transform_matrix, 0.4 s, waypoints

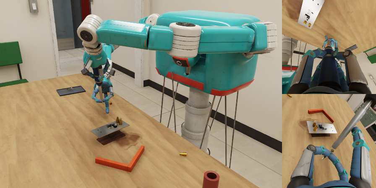R 432 -175 859, 49 71 -50, 74 -65 -20, 0, tips 0 -5 111, 76 0 122, 0 6 111, -75 0 122. L 482 -106 1012, -28 -42 -86, 96 -16 -23, 20, tips 0 16 122, 17 0 121, 0 -18 121, -16 0 122. Base. Camera 912 726 1315, -56 -73 -38, -79 61 1
right matrix: 0.464 0.737 0.491 0.432 0.269 -0.646 0.715 -0.175 0.844 -0.200 -0.498 0.859; gripper: 0.000; thumb: 0.000 -0.005 0.111; index: 0.076 0.000 0.122; middle: 0.000 0.006 0.111; ring: -0.075 0.000 0.122
left matrix: 0.043 0.960 -0.278 0.482 0.893 -0.161 -0.420 -0.106 -0.448 -0.230 -0.864 1.012; gripper: 0.020; thumb: 0.000 0.016 0.122; index: 0.017 0.000 0.121; middle: 0.000 -0.018 0.121; ring: -0.016 0.000 0.122
base: 0.000 0.000 0.000

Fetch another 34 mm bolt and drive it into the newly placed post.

right matrix: 0.462 0.738 0.492 0.432 0.270 -0.645 0.715 -0.175 0.845 -0.198 -0.497 0.859; thumb: 0.000 0.000 0.106; middle: 0.000 -0.001 0.107; ring: -0.076 0.000 0.122
left matrix: 0.043 0.960 -0.277 0.482 0.893 -0.161 -0.420 -0.108 -0.447 -0.229 -0.865 1.009; gripper: 0.005; thumb: 0.000 -0.013 0.099; index: -0.021 0.004 0.088; middle: 0.001 0.018 0.091; ring: 0.022 0.004 0.089
